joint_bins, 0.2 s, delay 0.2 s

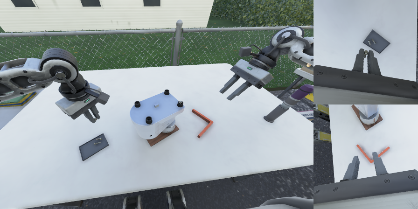R joints 79 74 -70 93 -63 93 -75, 415 -331 223, -6 49 -87, 99 11 0, 34. L joints 85 51 -81 119 -95 98 -59, 391 196 177, 6 7 -100, -81 59 -1, 11. Torso joints 377. Base. Head -7 45. Camera 121 -10 492, 70 -8 -71, -12 -99 0

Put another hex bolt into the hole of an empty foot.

128 128 128 128 128 128 128 79 132 108 137 108 140 124 169 0 128 128 128 128 128 128
